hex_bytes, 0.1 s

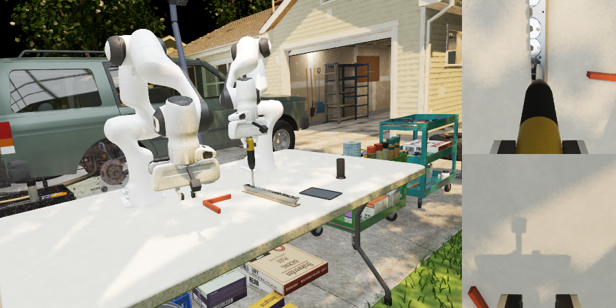R -151 287 922, -5 99 12, -92 1 -39, 24. L 66 229 1396, 1 100 -7, -79 -4 -61, 33. Camera 447, -1 19 98, 100 8 0

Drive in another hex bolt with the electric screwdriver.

800801800800800800B2E801801800800800800FFF
